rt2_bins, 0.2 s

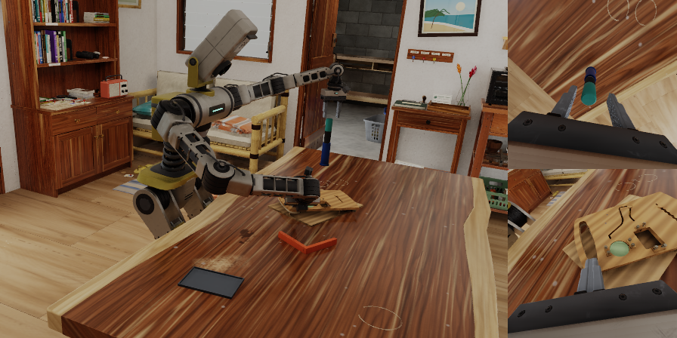R 445 -18 52, -41 70 -58, 86 51 0, 0. L 374 642 251, 1 0 -100, -76 -65 0, 56. Base. Camera 888 -1469 669, -37 88 -31, 91 41 6

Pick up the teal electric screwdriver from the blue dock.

0 128 128 128 128 128 128 255 124 139 130 128 128 115 125 128 128 128
